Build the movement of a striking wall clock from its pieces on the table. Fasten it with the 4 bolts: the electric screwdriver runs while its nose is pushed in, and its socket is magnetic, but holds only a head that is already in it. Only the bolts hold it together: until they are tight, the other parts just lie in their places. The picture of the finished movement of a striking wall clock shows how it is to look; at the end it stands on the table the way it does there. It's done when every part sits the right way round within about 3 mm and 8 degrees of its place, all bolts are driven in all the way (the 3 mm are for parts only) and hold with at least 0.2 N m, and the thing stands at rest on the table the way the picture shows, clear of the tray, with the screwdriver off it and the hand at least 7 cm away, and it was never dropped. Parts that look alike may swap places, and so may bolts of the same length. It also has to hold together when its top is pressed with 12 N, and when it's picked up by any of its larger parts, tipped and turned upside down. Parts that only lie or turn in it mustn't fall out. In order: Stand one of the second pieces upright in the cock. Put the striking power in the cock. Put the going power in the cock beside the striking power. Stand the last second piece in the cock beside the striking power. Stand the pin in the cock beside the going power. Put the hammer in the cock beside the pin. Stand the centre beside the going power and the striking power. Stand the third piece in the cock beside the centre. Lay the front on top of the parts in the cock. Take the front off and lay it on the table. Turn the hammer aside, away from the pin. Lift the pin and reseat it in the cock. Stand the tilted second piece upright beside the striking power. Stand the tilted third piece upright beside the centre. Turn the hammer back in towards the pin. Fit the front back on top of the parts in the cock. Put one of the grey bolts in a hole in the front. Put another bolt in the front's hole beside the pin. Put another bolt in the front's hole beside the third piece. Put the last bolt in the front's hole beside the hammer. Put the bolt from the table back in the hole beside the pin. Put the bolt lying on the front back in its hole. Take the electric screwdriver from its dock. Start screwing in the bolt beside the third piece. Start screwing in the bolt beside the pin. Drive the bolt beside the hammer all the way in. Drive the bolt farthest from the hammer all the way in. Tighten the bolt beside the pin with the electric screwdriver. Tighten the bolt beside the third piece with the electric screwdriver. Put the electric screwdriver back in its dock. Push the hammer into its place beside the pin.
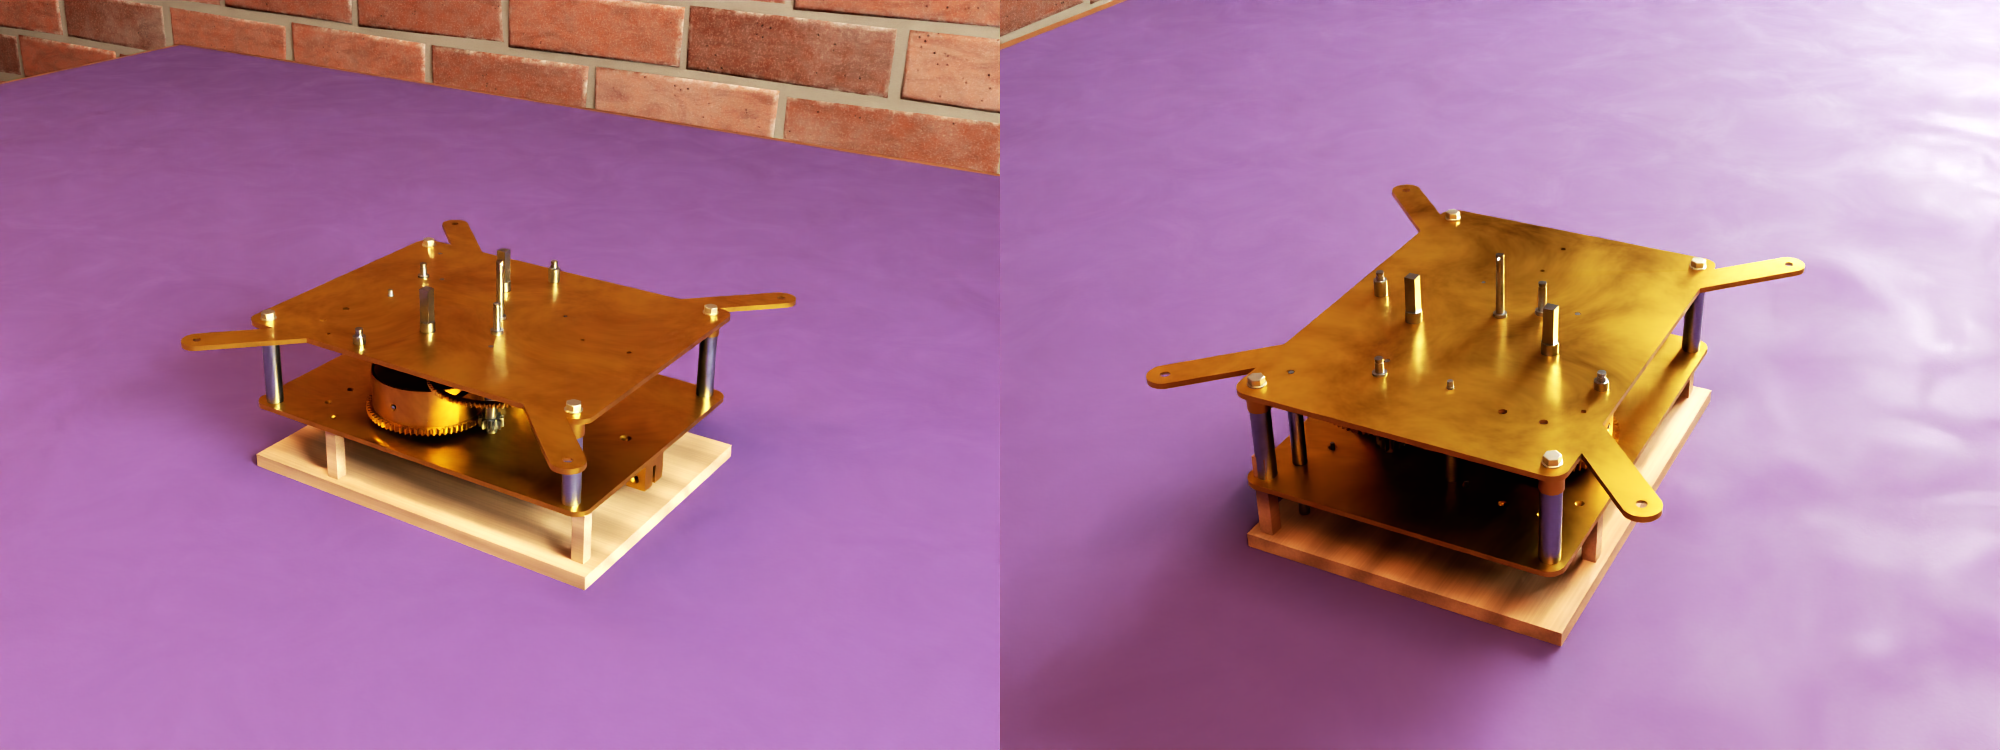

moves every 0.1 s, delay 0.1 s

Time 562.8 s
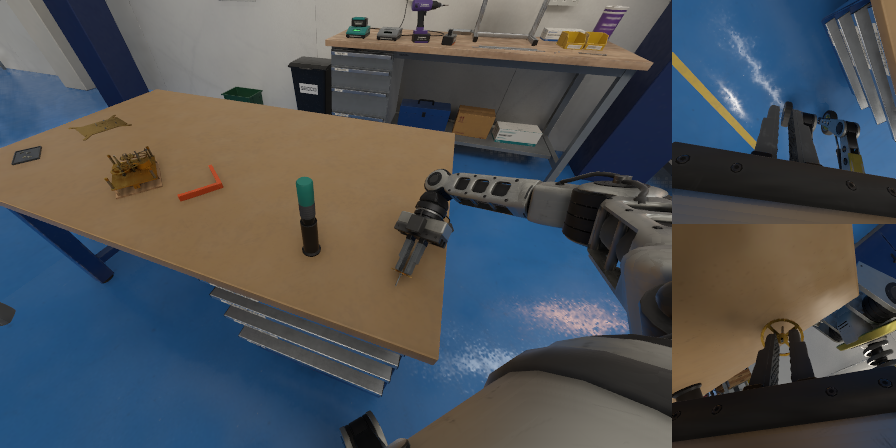C545 R538619329457558431568470433013e591556309 L392578282500600499591500542012e377545216 E475545

R500500500500500500487
hold
hold
hold
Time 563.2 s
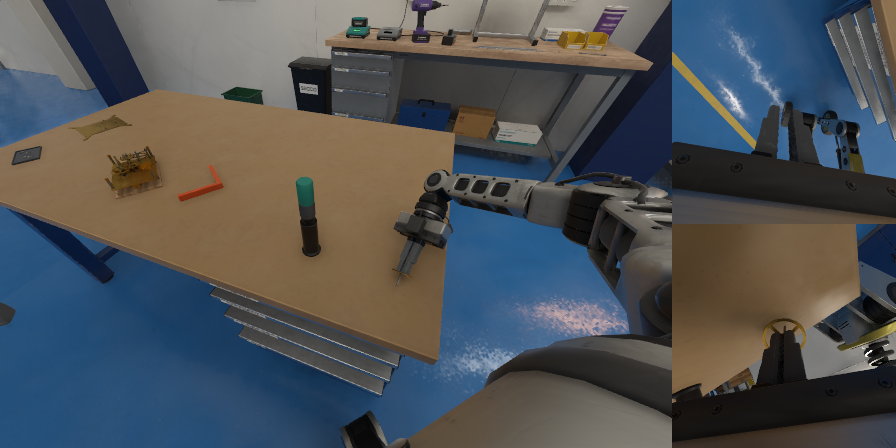C545 R537619329457558431568470432003e591556309 L392578282500600499591500542012e377545216 E475545

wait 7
R501495500
R501489500
R500478500e508487500
R500468500
